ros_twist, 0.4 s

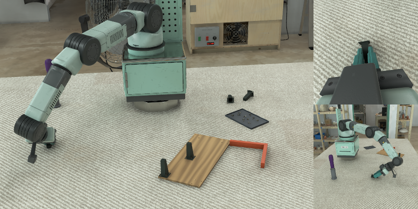R 334 -402 23, -76 5 -64, 6 100 1, 15. Camera 1819 -7 840, -91 0 -42, 3 100 -4

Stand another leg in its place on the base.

twist: {linear: {x: 0.000, y: 0.000, z: 0.008}, angular: {x: 0.00, y: 0.00, z: 0.00}}
gripper: {position: 0.000}
